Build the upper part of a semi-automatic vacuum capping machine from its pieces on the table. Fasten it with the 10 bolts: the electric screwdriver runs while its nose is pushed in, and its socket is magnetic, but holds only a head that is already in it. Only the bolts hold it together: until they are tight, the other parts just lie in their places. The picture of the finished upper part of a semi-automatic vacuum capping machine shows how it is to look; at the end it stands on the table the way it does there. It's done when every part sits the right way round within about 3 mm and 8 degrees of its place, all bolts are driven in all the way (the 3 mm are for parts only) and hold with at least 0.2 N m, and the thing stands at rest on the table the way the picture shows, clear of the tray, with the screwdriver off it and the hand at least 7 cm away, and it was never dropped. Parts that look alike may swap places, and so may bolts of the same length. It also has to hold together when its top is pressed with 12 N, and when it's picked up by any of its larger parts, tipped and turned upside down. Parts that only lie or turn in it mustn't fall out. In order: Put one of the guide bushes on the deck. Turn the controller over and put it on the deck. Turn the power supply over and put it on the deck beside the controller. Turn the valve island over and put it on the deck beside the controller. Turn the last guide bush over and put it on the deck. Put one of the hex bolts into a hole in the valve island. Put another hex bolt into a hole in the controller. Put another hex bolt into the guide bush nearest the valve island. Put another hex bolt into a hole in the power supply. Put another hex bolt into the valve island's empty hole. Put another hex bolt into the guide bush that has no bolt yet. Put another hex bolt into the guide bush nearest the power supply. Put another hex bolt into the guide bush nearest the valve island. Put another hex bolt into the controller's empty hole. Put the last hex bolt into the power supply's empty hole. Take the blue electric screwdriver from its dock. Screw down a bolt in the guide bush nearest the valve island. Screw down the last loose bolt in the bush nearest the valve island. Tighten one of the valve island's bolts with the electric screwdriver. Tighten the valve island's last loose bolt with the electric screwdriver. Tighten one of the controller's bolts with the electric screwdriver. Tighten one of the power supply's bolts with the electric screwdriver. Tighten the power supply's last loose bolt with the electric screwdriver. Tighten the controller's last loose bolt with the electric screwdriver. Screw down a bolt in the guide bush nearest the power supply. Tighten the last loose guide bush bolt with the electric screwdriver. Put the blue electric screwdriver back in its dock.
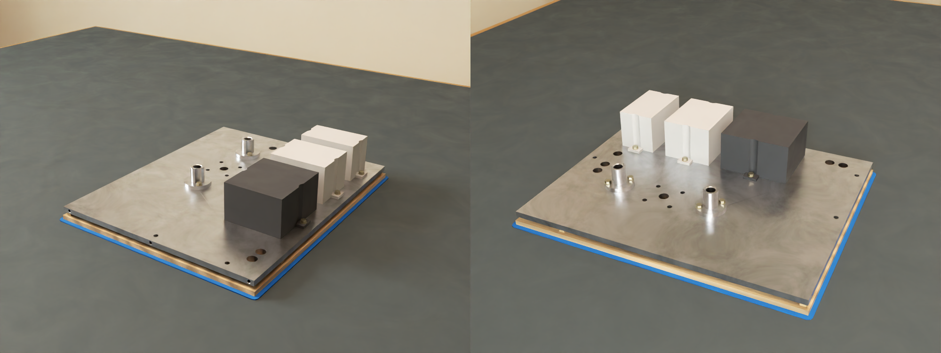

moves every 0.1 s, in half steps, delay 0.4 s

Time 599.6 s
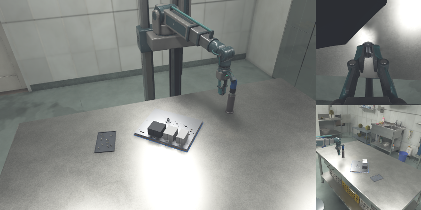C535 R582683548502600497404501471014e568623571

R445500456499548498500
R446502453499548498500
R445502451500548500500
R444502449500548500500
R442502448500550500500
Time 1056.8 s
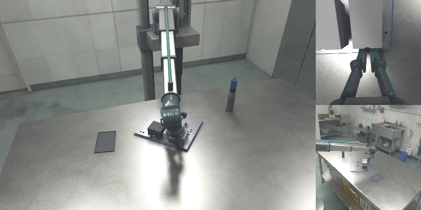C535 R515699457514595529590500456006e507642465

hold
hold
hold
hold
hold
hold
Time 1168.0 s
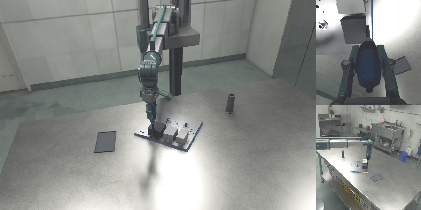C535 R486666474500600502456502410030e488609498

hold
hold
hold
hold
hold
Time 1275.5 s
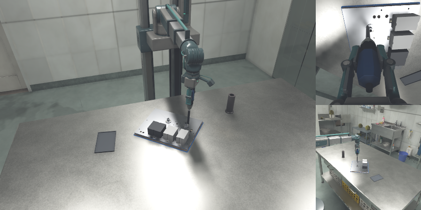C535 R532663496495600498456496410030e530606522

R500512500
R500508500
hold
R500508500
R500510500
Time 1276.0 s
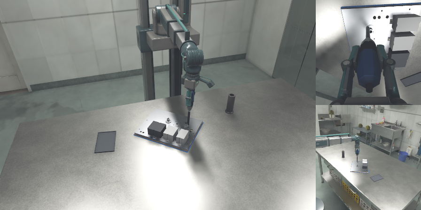C535 R532664496495600498456496410030e530608522

R500510500
hold
hold
R500510500
hold
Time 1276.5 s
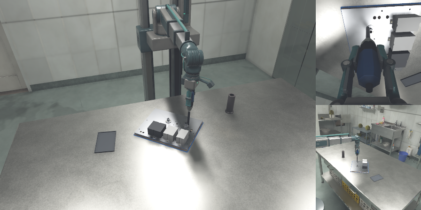C535 R532664496495600498456496410030e530608522

hold
hold
R500510500
hold
hold
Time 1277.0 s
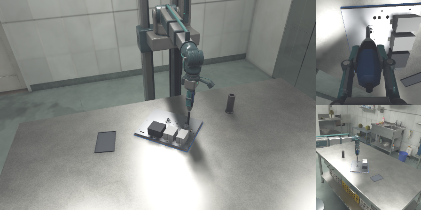C535 R532665496495600498456496410030e530608522

hold
R500510500
hold
hold
R500510500
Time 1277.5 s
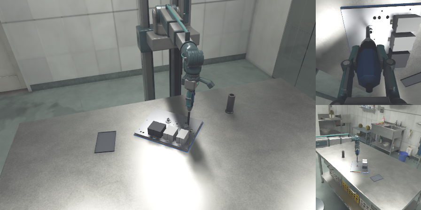C535 R532665496495600498456496410030e530608522

hold
hold
R500510500
hold
hold
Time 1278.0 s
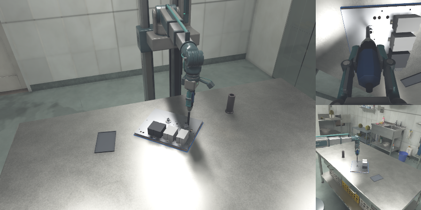C535 R532665496495600498456496410030e531608522

R500510500
hold
R500510500
hold
R500512500
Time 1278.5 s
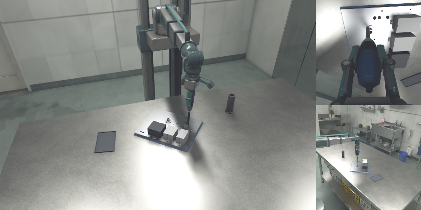C535 R532665496495600498456496410030e530608522

hold
R500510500
hold
hold
R500510500
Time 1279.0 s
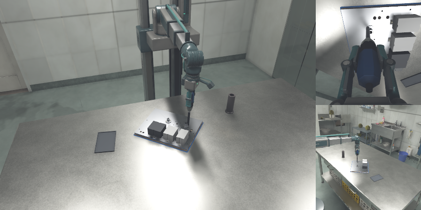C535 R532665496495600498456496410030e530608522

hold
R500510500
hold
hold
R500512500
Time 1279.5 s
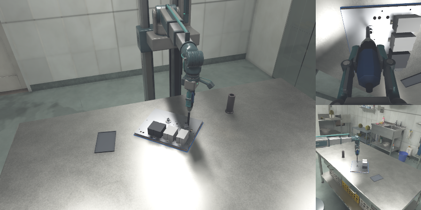C535 R532666496495600498456496410030e530609522

R500510500
hold
hold
hold
hold
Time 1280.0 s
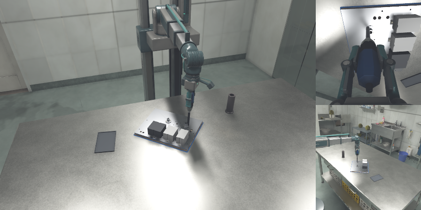C535 R532666496495600498456496410030e530609522

R500512500
hold
R500510500
hold
hold
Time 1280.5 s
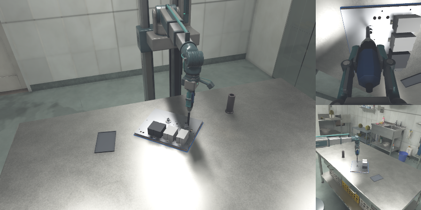C535 R532666496495600498456496410030e530609522

hold
hold
hold
hold
hold
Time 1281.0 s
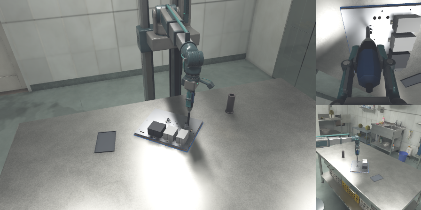C535 R532666496495600498456496410030e530609522

hold
hold
hold
hold
hold
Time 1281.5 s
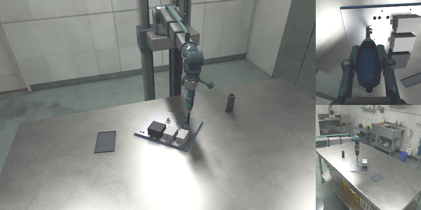C535 R532666496495600498456496410030e530609522

hold
hold
hold
hold
hold
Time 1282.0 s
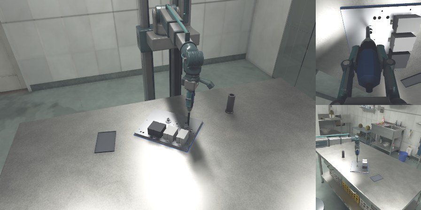C535 R532666496495600498456496410030e530609522

hold
hold
hold
hold
hold
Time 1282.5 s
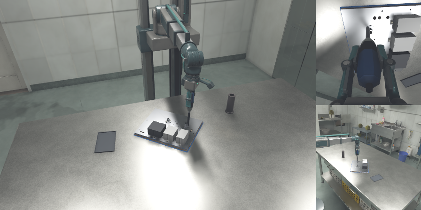C535 R532666496495600498456496410030e530609522

hold
hold
hold
hold
hold
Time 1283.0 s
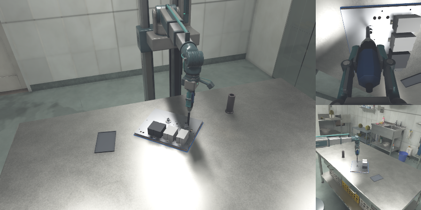C535 R532666496495600498456496410030e530609522

hold
hold
hold
hold
hold
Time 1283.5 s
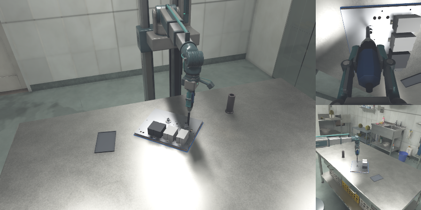C535 R532666496495600498456496410030e530609522

hold
hold
hold
hold
hold
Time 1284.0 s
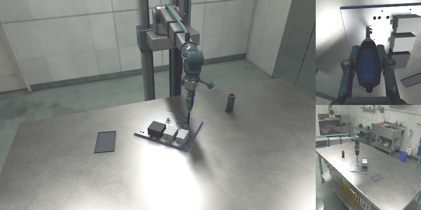C535 R532666496495600498456496410030e530609522

hold
hold
hold
hold
hold
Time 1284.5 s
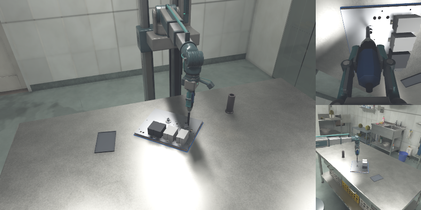C535 R532666496495600498456496410030e530609522

hold
hold
hold
hold
hold
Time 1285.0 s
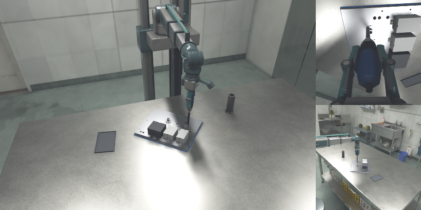C535 R532666496495600498456496410030e530609522

hold
hold
hold
hold
hold
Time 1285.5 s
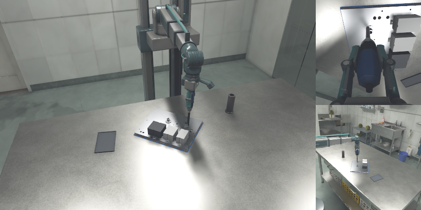C535 R532666496495600498456496410030e530609522

hold
hold
hold
hold
hold
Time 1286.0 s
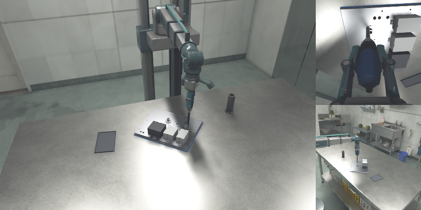C535 R532666496495600498456496410030e530609522

R500500500
R503476501
R510448505
R528422514496502499500
R550408527493502498500
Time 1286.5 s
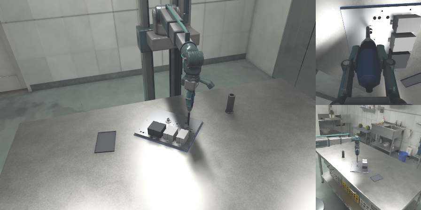C535 R532666496495600498456496410030e530609522

R574412542492502496500
R590424552494502496500
R602436558
R606442561497502497500
R606446563499502496500
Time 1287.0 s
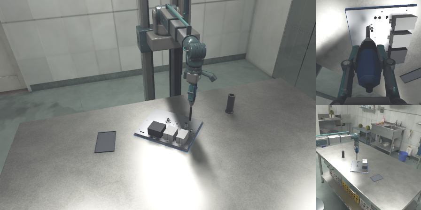C535 R537653499496600495455494411030e536596527

R607448565
R608452562501500496500
R611456563502500495500
R611464563
R611470563503498497500
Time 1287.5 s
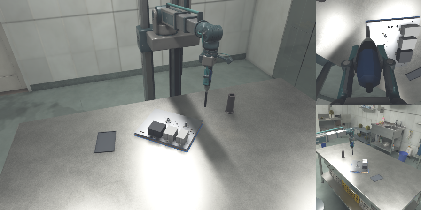C535 R558640511498600493454492412030e553586539

R608480562504496499500
R597494555506496500500
R574514542507496502500
R550530527507498502500
R524536515507500502500
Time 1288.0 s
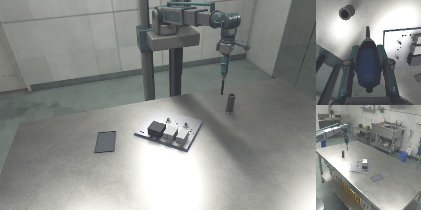C535 R581632524500600494454494411030e571580550

R510530505
hold
R500506500
hold
hold
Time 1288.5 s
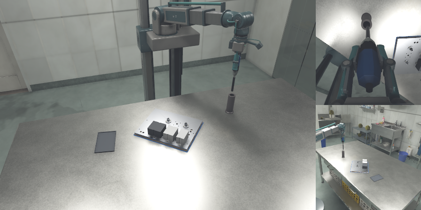C535 R594636531499600499455498410030e581584553

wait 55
R500500500
R500506500
R500512500
R500516500
R500520500
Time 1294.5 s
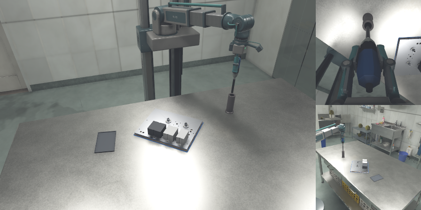C535 R594638531499600499455499411030e581585552

R500526500
R502536499
R501546497
R501556497
R501560497
